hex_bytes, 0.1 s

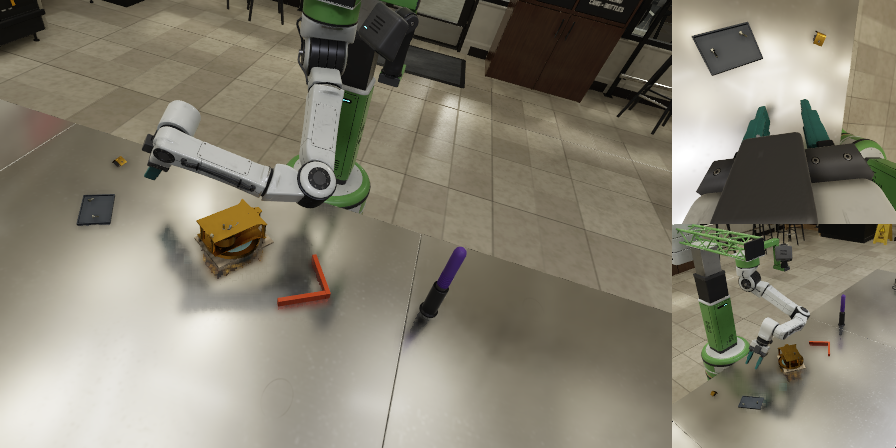R -363 720 904, -45 84 30, -2 -35 94, 46. Base. Camera 846, 12 68 73, 99 -17 0

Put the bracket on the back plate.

86585185982D795986821800800800
